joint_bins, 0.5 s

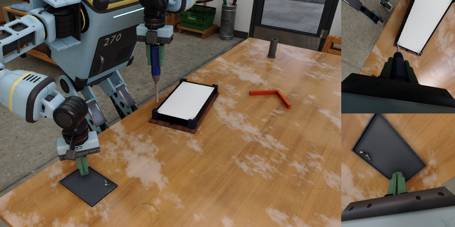R joints 104 83 -97 106 -98 70 58, 408 -489 15, 0 0 -100, -55 -83 0, 2. L joints 131 -8 -86 83 102 -93 24, 406 -132 245, 0 -1 -100, 92 38 0, 30. Torso joints 384. Base. Camera 1008 -854 645, -50 67 -55, 80 60 0

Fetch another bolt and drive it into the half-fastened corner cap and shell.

132 132 132 134 130 136 129 0 126 141 131 141 125 133 129 0 128 128 128 128
